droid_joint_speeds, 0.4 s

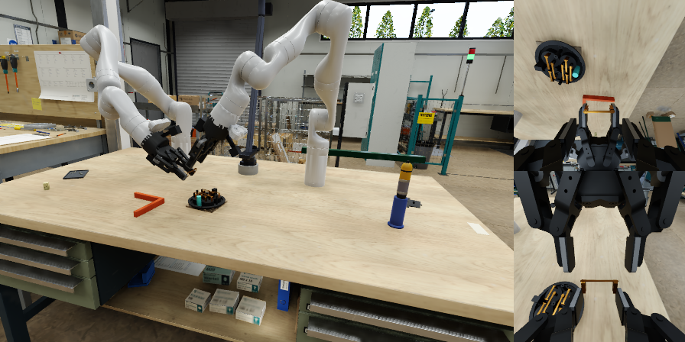R joints -23 53 -46 99 -28 34 106, 532 -48 152, 0 78 -63, 100 0 0, 45. L joints -2 40 -34 89 -14 43 76, 533 -5 195, 0 -56 -83, 100 0 0, 63. Camera 1278 377 410, -93 -24 -29, -26 96 3

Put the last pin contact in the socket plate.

[0.00, 0.00, 0.00, 0.00, 0.00, 0.00, 0.00, 0.58, 0.05, 0.09, 0.01, -0.01, 0.01, -0.08, -0.01, 0.27]
